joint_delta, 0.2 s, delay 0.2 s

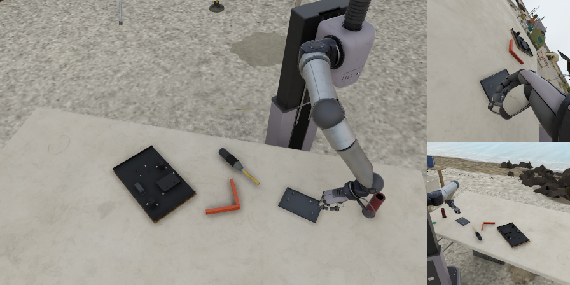R joints 97 33 36 85 97 77 -7, 429 -270 55, 0 0 -100, -59 -81 0, 0, tips 14 28 89, 16 45 89, 5 37 61, -8 34 55. Torso joints 832. Base. Camera 794 -891 1125, -59 28 -76, 44 90 -1

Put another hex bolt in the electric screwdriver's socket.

R447546547367681545627501t499501501i499506503m500500501r500500501 B500500500
